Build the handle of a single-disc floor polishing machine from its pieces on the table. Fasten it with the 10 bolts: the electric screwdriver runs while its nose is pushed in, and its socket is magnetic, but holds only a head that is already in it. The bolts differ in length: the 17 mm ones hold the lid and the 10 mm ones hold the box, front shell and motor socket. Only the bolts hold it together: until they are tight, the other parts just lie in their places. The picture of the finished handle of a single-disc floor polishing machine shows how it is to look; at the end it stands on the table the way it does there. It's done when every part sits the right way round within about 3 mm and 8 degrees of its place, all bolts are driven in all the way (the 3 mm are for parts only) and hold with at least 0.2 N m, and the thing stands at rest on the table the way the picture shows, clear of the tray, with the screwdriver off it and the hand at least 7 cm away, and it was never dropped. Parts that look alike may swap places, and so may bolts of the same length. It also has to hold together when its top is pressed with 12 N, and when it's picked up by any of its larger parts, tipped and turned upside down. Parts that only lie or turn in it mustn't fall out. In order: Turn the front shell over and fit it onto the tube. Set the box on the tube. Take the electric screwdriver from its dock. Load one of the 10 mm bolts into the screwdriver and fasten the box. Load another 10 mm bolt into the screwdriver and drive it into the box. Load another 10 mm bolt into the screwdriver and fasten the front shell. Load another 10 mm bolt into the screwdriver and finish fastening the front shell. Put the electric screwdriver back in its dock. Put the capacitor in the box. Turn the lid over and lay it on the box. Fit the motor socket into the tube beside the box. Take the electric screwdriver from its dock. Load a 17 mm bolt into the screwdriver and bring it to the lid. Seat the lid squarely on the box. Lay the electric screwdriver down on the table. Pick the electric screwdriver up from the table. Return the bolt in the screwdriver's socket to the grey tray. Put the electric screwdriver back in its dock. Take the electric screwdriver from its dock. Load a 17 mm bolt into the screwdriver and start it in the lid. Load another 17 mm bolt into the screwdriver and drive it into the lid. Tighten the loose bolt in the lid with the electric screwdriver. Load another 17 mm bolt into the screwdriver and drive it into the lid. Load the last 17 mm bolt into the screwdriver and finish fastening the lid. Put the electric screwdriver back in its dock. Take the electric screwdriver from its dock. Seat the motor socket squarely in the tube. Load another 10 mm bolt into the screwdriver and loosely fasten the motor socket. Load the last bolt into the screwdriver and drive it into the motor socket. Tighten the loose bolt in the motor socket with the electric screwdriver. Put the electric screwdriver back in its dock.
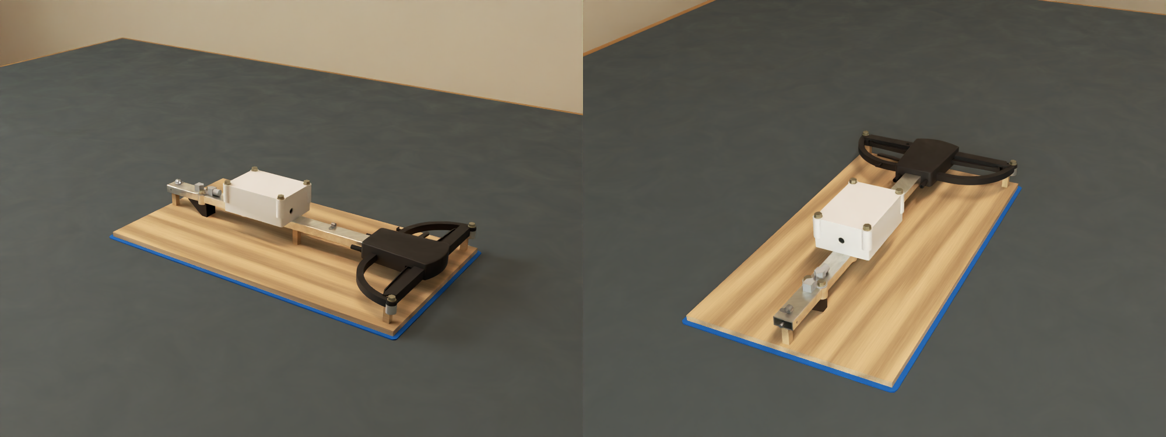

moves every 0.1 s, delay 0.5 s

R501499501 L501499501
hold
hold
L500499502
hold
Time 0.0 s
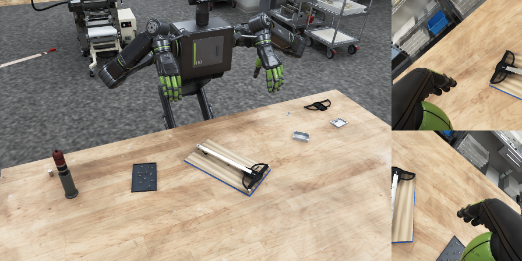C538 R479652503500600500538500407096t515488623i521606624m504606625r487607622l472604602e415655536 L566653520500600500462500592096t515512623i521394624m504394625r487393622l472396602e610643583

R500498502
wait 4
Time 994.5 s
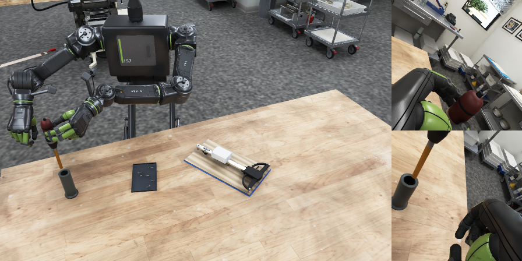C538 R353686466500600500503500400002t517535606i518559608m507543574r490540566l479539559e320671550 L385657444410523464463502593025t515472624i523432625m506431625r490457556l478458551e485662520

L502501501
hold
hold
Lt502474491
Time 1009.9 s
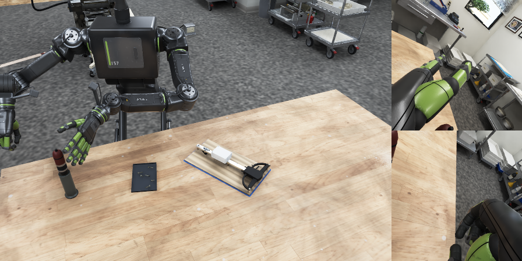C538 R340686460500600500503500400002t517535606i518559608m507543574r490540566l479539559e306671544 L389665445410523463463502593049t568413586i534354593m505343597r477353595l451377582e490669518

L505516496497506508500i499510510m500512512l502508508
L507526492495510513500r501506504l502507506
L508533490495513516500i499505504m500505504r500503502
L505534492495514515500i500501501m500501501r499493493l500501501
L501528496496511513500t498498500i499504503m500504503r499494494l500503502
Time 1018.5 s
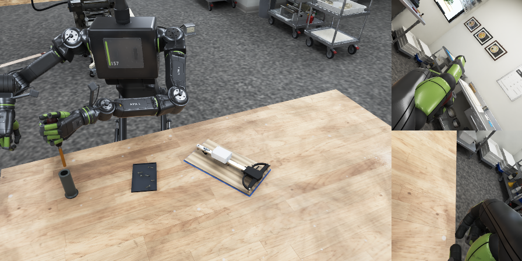C538 R340686460500600500503500400002t517535606i518559608m507543574r490540566l479539559e306671544 L375647447401491488488504599000t565404579i522448585m505453582r488452582l469440584e480671517

Lm500501496l500501499
Lr500501497l500501499 B500501501
Li500501497m500501496 B499507509
Li500501497r500501497l500501499 B496518525
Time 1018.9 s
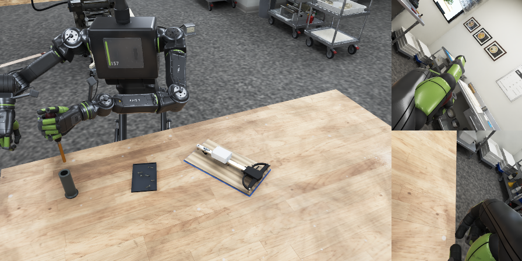C538 R340687460500600500503500400002t517535606i518559608m507543574r490540566l479539559e306671544 L375644447401491488488504599000t565404579i522450584m505455581r488455580l469440583e480669517

B493532542
Li500501497m500501496r500501497 B491542556
Ll500501499 B489549564
Li500501497r500501497 B488551567
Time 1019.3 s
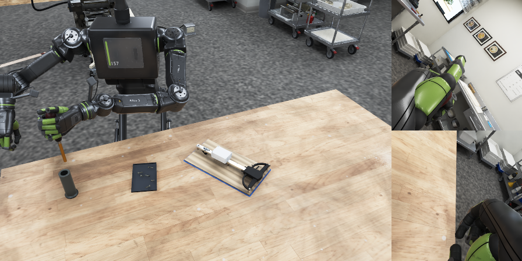C538 R340687460500600500504500400002t517535606i518559608m507543574r490540566l479539559e308671543 L375645447401492488487504599000t565405579i522451583m505456579r488456579l469441582e482669517

Li500501497m500501496 B488549565
Ll501501499 B490543558
Li500501497r500501497 B492533545
B495521528
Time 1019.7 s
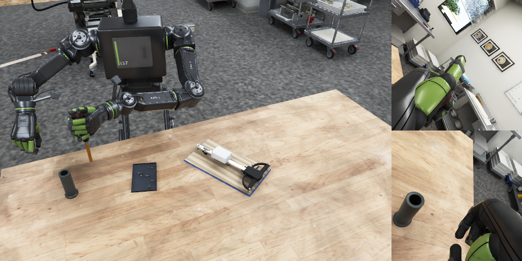C538 R381686454500600500520500402002t517535606i518559608m507543574r490540566l479539559e334671531 L418644446404491472472504596000t565405579i522452583m505458578r488457578l469442581e511670533

Li500501497m500501496l500501499 B498509511
Lr500501497
Li500501497l500501499
Lm500500496l500501499
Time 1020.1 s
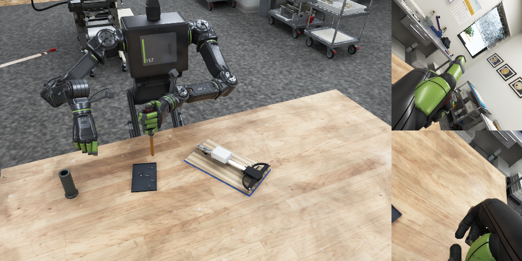C538 R421686455499600500535500406002t517535606i518559608m507543574r490540566l479539559e364671523 L459644453410491458457504590000t565405579i522453582m505459577r488458577l470443580e538669554

Li500501496r500500497
Lm500500496l500501499
L502498503r500500497
Li500501496m500500496l500501499
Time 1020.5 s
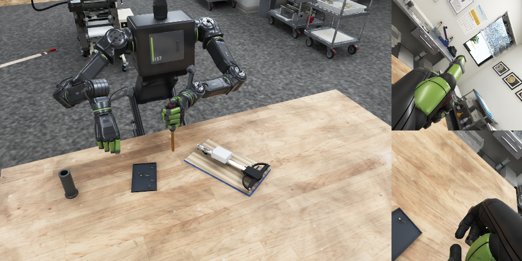C538 R429687455500600500538500407002t517535606i518559608m507543574r490540566l479539559e368671523 L466645455411492455454504589000t565405579i522453582m505460577r488460576l470444580e541669557

Lr500500497
Lm500500496l500501499
Lr500500497
Li500501496m500500496
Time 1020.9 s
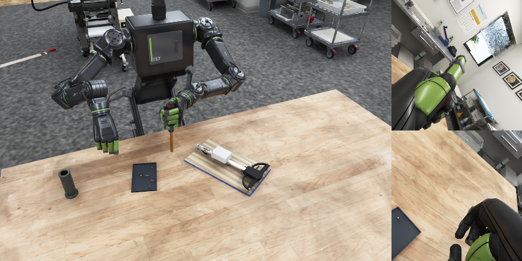C538 R429686455500600500538500407002t517535606i518559608m507543574r490540566l479539559e368671523 L467644455411491454454504589000t565405579i522454581m505460576r488460576l470445579e541669557

Lr500500497l500501499
hold
Lm500500496r500500497
hold
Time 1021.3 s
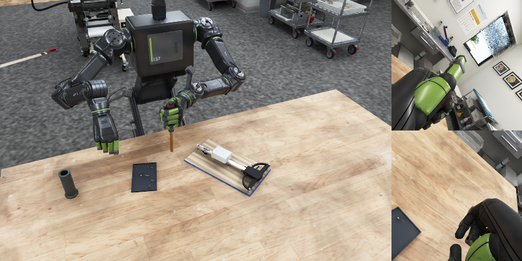C538 R429687455500600500538500407002t517535606i518559608m507543574r490540566l479539559e368671523 L466645455411491455454504589000t566405579i522455581m505461576r488461575l470446579e541669557

Lr500500497
Lm500500496
Li500501496
Lr500500497
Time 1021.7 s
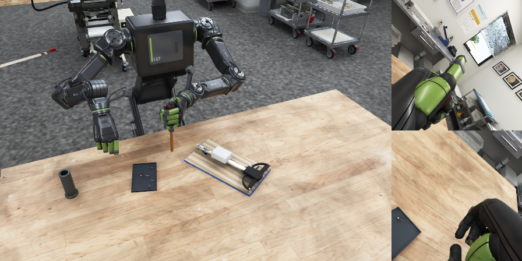C538 R429687455500600500538500407002t517535606i518559608m507543574r490540566l479539559e368671523 L466645455411491455454504589000t566405579i522455580m505461575r489461575l470446579e541669557

Ll500501499
Lm500500496
R502500502 L503499503r500500497
R504504504 L509500507500499500500
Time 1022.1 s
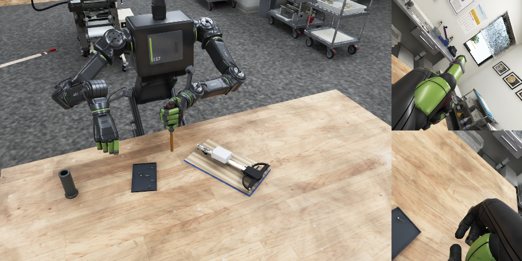C538 R429687455500600500538500407002t517535606i518559608m507543574r490540566l479539559e368671523 L466645455411491455454504589000t566405579i522456580m505461575r489461574l470446579e541669557

R508510506 L519501512500497500500m500500495
R513518508 L530502517500496499500
R516523510 L539503521500495499500r500500497
R517526511 L544504523499494500500
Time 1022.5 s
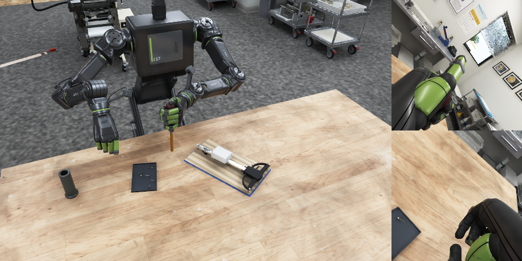C538 R429687455500600500538500407002t517535606i518559608m507543574r490540566l479539559e368671523 L467645455411491454454504589000t566405579i521456580m505462575r489462574l470447579e542670557

R516526510 L544505524499494500500
R515526509 L544504526499494500500r500500496l501501499
R513523508 L545504526500493500500
R510519506 L545505526500493500500i500501496
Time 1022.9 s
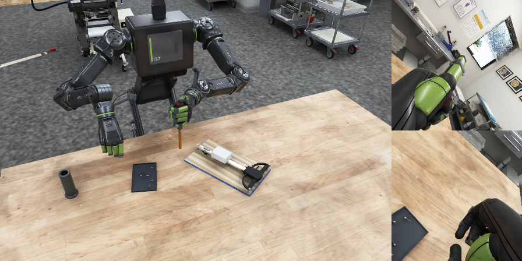C538 R434694458500600500538500407002t517535606i518559608m507543574r490540566l479539559e369675524 L478646461414492449449504586000t566405579i521456580m505462574r489462574l470447579e550674564

R506515504 L544505525499494500500l500501499
R502510503 L543504524499495500500e522503534
R500505502 L536503521500496500500
L525502515500497500500
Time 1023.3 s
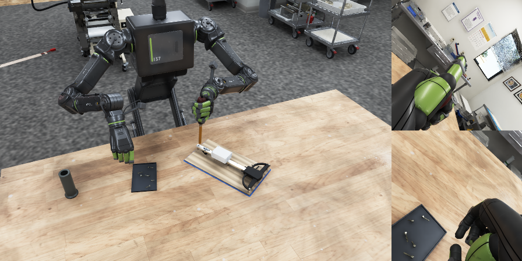C538 R441707462500600500538500407002t517535606i518559608m507543574r490540566l479539559e372681526 L500649473421491440439504579000t566405579i521456580m505462574r489462573l471448578e561680578

L514501509500498500500l500501499
hold
L501498501
L500498501
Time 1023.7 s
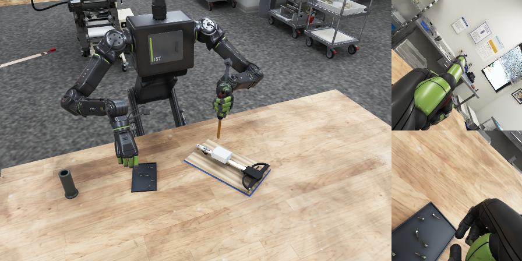C538 R442711463500600500538500407002t517535606i518559608m507543574r490540566l479539559e372683528 L516651482425490434434504575000t566405579i521457580m505462574r489463573l471448578e570683593

Lr500500496
hold
hold
hold
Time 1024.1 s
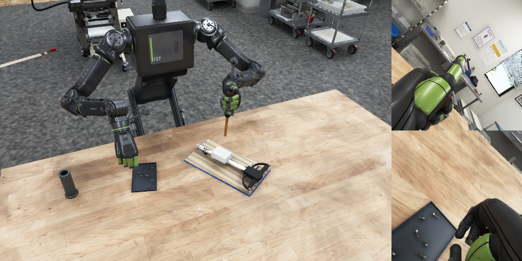C538 R441711462500600500538500407002t517535606i518559608m507543574r490540566l479539559e372683528 L519652483426490433433504574000t566405579i521457580m505463574r489463573l471449578e571683596

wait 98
R502501501499503499500
R505504502499509497500t500501500i500499500
R510510504500518494500
R514516505499527492500
R517521506499532491500
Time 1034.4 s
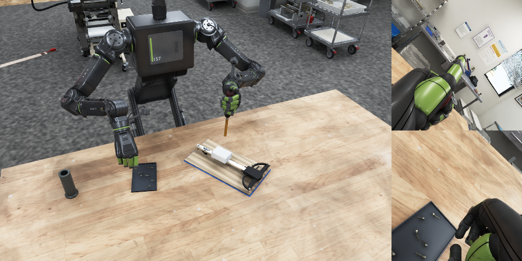C538 R442711462500600500537500407002t517535606i518559608m507543574r490540566l479539559e372683528 L519652483426490433433504574000t566405579i521457579m505463574r489463573l471449578e571683596

R518523506500534490500
R515523505501528491500
R510521504501519494500
R505517503500510497500
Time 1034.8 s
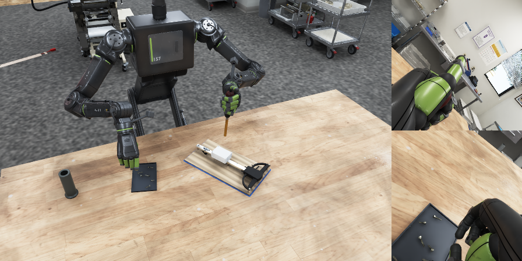C538 R446715463508600498513497401000t517535606i518558608m507543574r490540566l479539559e377689530 L519652483426490433433504574000t566405579i521457579m505463574r489463573l471449578e571683596

R502514502500504499500
R500510501
R499505500e498499500
R499502501
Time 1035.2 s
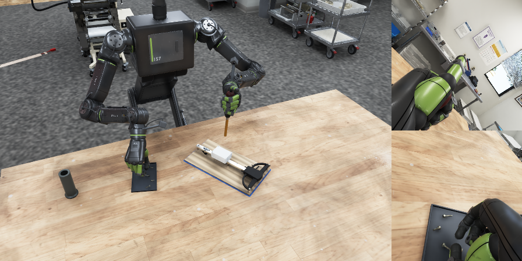C538 R452725465519598494473499404000t517536606i518558608m507543574r490540566l479539559e388699534 L519652483426490433433504574000t566405579i521457579m505463574r489463573l471449578e571683596

Rt500499500
Rt500502499i500497499m500500498r500501499l500500499
Rt501503498i501496498m500500497r500500497l500500497
Rm500500497r500500497l501500497
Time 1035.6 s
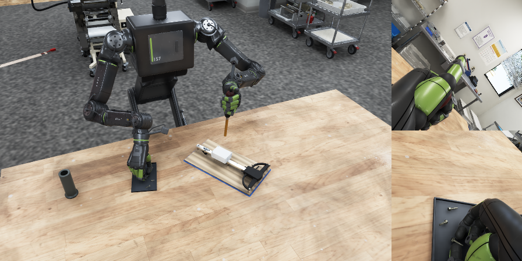C538 R453730465520598493470500405000t517536606i518558608m507543574r490540566l479539559e389700535 L519652483426490433433504574000t566405579i521457579m505463574r489463573l471449578e571683596

Rt500501500i500498500m500500497r500500497
R500500501i500500501m500500497r500500497l501501498
R500501501t500502500i500499500m500500497l500500498
Rt500503500i500498500m500500497r500500497l500500498
Rt500503499i500497499m500500497l500500498
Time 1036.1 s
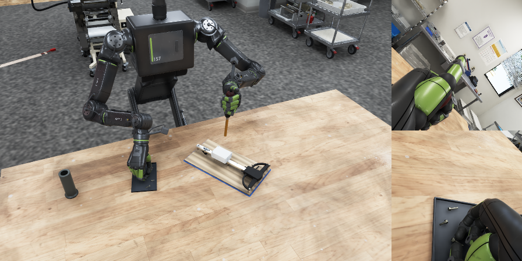C538 R453730465520598493470500405000t518538604i519555606m507543572r490540563l479539557e389700535 L519652483426490433433504574000t566405579i521457579m505463574r489463573l471449578e571683596

Rt500503499m500500497r500501497l500501498
Ri500497499m500500497l500501498
Rm500501498
Rm500501498r500501499l500501499
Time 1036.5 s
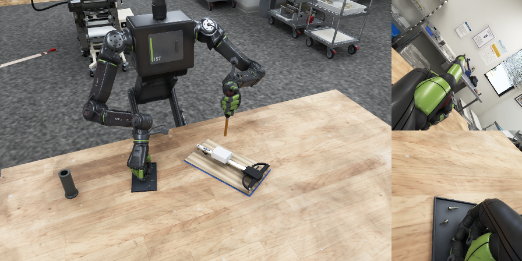C538 R453730465520598493470500405000t518540604i519554606m507543568r490540560l479540554e389700535 L519652483426490433433504574000t566405579i521457579m505463574r489463573l471449578e571683596

Rt500503499
Ri501496499m500501499r500501499
R500500501r500501499
R500499501
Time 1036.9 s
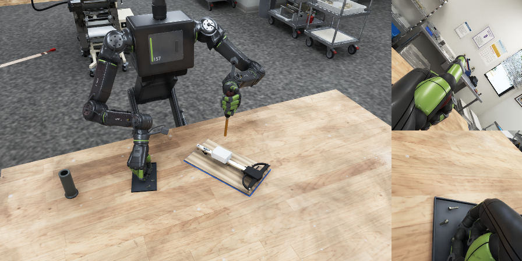C538 R453730465519598493470499405000t518540604i519554606m507544564r490541557l478541552e389700535 L519652483426490433433504574000t566405579i521457579m505463574r489463573l471449578e571683596

R500497501t500504499r499501499
R500494501
R500490500t500505498i500496498
R500490500i500495498
R500494501
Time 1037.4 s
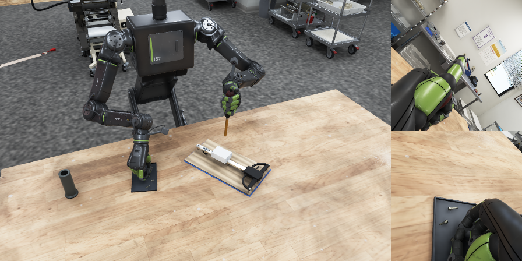C538 R453730465519598493470500405000t518540604i520553606m507545563r490542556l478542551e389700535 L519652483426490433433504574000t566405579i521457579m505463574r489463573l471449578e571683596

Rt501505498
hold
R499499501
hold
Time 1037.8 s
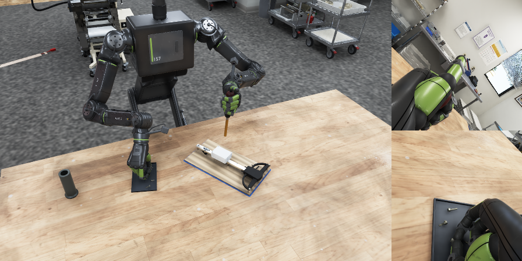C538 R453728465519598494470500405000t518540605i519553607m507545563r490543556l478542551e389700534 L519652483426490433433504574000t566405579i521457579m505463574r489463573l471449578e571683596

Ri501495497
hold
hold
hold
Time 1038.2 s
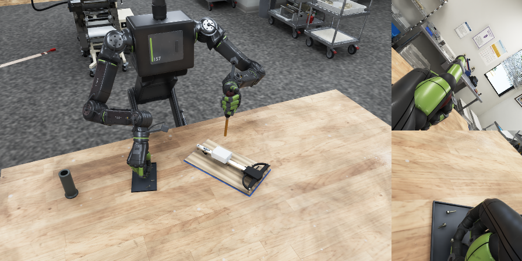C538 R453727465519598494470500405000t518540606i519553607m507545563r490543556l478542551e389699534 L519652483426490433433504574000t566405579i521457579m505463574r489463573l471449578e571683596

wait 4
R500497501 L498499499500500501500
R500494501 L495501497500500504500
R499490501499500499500 L491505492501500508500
R499487501 L486508487502501513500e471525487
R498485502496499498500 L481508483501502517500
R497483502493498496500 L479509482501502519500
R494484502489497494500 L478508482502502519500
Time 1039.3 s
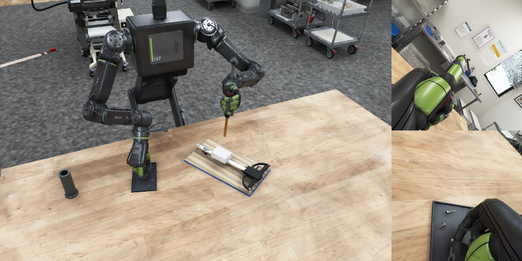C538 R453726465519598494470500405000t518540606i519553607m507545563r490543556l478542551e389699534 L518652482426488433433503574000t566405579i521457579m505463574r489463573l471449578e570685595

R493485502486496493500 L478509482502503519500
R493486503485496492500 L478510482501504519500
R493486503484496492500e474498518 L479510482501504520500
R494486503483496493500 L479510481500505520500
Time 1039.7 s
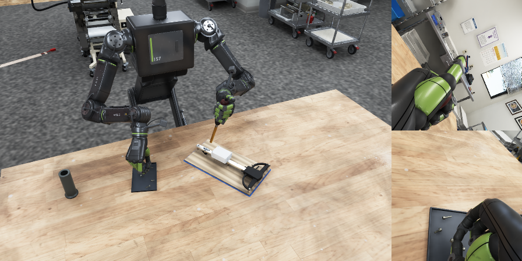C538 R452719465524596487471494404000t518540606i519553607m507545563r490543556l478542551e387699535 L510656474430469435437483576000t566405579i521457579m505463574r489463573l471449578e555696589

R494487503483496494500 L479510480500506519500
R494488503484496494500 L479510480500506518500m500500495
R495487503483496494500 L480508480500507518500
R497487502484497494500 L480508481499508518500
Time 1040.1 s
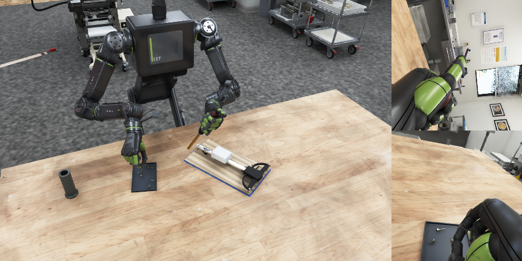C538 R449713465536588467476475406000t518540606i519553607m507545563r490543556l478542551e376699542 L501660466438451439450465579000t566405579i521457579m505463574r489463573l471449578e538702583

R500489502487497495500 L481507482499508517500
R503490501491498497500 L485506486500506514500e490487483
R506491500495499498500 L490503490500504510500
R507493500497500499500 L496502495500502505500l500501499
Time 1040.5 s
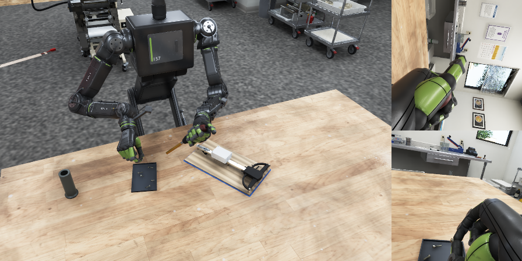C538 R447709465544576452478457412000t518540606i519553607m507545563r490543556l478542551e368699551 L494664458447436445466456583000t566405579i521457579m505463573r489463573l471449578e524702576

R507495500 L498499499500501502500
R504496501
hold
R500498501
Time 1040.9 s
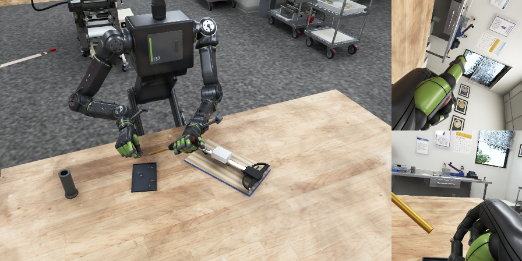C538 R448704465550566444478447418000t518540606i519553607m507545563r490543556l478542551e368701555 L487666451456425451484452586000t566405579i521457579m505463573r489463573l471449578e519697570

hold
hold
hold
hold
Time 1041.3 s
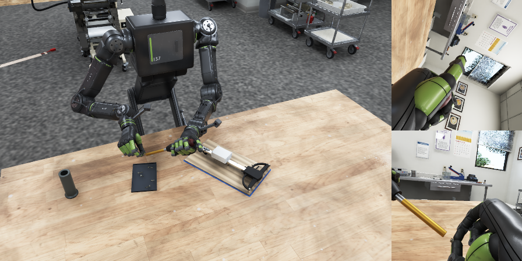C538 R450703465550565443478446419000t518540606i519553607m507545563r490543556l478542551e370702554 L487667450457424451486452587000t566405579i521457579m505463573r489463572l471449578e519696569

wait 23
R504497501
R509496501
R508496501
R505497501
R503497501
Re500498496
R501497501500500500500
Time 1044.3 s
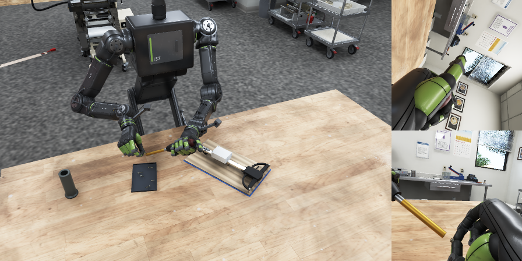C538 R451703465550565443478446419000t518540606i519553607m507545563r490543556l478542551e371703554 L487667450457424451486452587000t566405579i521457579m505463573r489463572l471449578e519696569

R500497500 L500499502500500501500
R500497499
R500498498
R500498499 L500498501i500501496r500500496
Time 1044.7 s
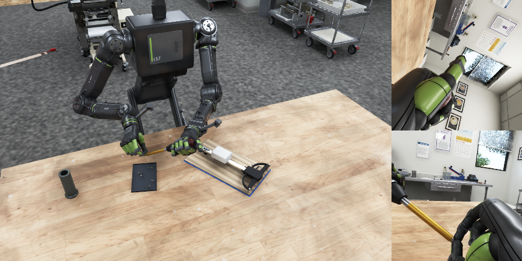C538 R453702464550565443478446419000t518540606i519553607m507545563r490543556l478542551e372703553 L487667450457424451486452587000t566405579i521457579m505463573r489463572l471449578e519696569

hold
hold
hold
hold
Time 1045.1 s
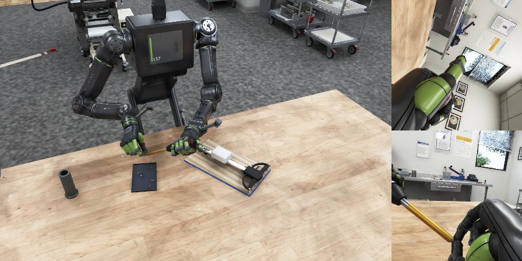C538 R453702464550565443478446419000t517540606i519553607m507545563r490543556l478542551e372703552 L487667451458424451486452587000t566405579i521457579m505463573r489463572l471449578e519696569

R501498501504499499500
R500498500512496497500
R500498500517494495500
R500499500518494495500
R501499501518494496500
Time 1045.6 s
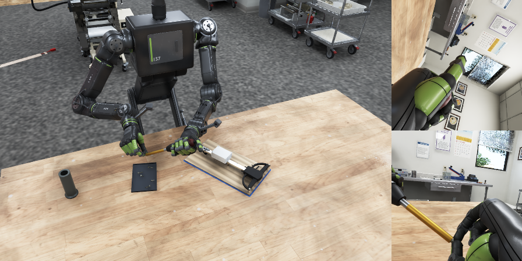C538 R453702463550565443478446419000t517540606i519553607m507545563r490543556l478542551e372702552 L487667450458424451486452587000t566405579i521458579m505463573r489464572l471449578e518696569

R501499501518493496500
R500498501514495497500
hold
R500499501502499500500
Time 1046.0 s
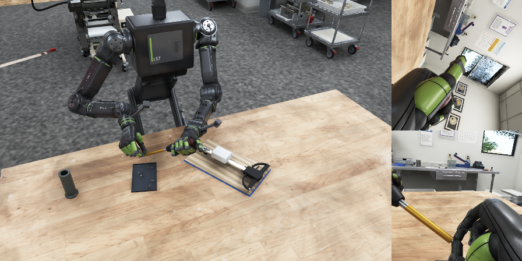C538 R453702464556571458480463409000t517540606i519553607m507545563r490543556l478542551e367696545 L487667450458424451486452587000t566405579i521458579m505463573r489464572l471449578e518696569

hold
R500499501500500500500
R501499501502499499500t501505497 L500498501501501500500
R502500500508496498500
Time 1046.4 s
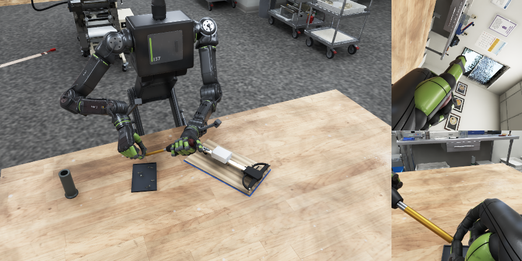C538 R453702464562575479486484402000t518540606i519553607m507545563r490543556l478542551e365690540 L487667450458424451486452587000t566405579i521458579m505463573r489464572l471449578e518696569

R502499500514492497500
R501499500516491496500
R501499500516491496500
R501499500517491496500
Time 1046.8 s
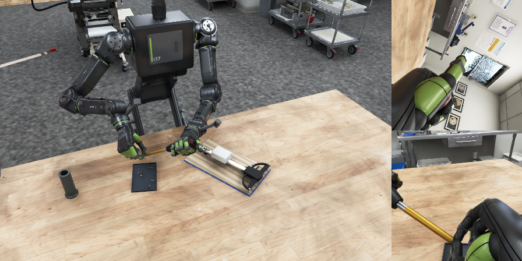C538 R453702464563575481487487402000t518540606i519553607m507545563r490543556l478542551e365689540 L487667450458424451486452587000t566405579i521458579m505463573r489464572l471449578e518696569

R501498501515491496500
Ri501496497
hold
R501498502500500500500
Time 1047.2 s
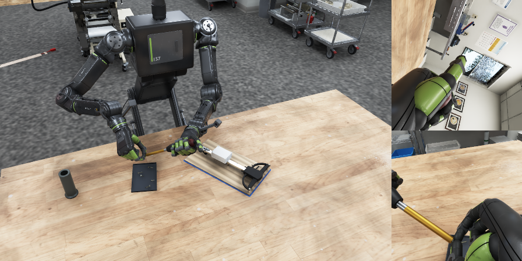C538 R454703465567574502497506400000t518540606i519553607m507545563r490543556l478542551e364683535 L487667450457424451486452587000t566405579i521458579m505463573r489464572l471449578e519696569

hold
R501498501499501501500
R501498502495506503500t501505498
R501498503490511505500t501504498
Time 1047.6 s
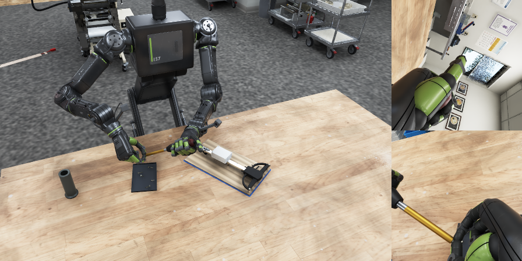C538 R454703465569569521507522403000t518540606i519553607m507545563r490543556l478542551e365681532 L487667450457424451486452587000t566405579i521458579m505463573r489464572l471449578e519696569

R502498504487514506500i500497498
R502498504486516506500
R502498504486515505500
R502498503488512504500e507513506
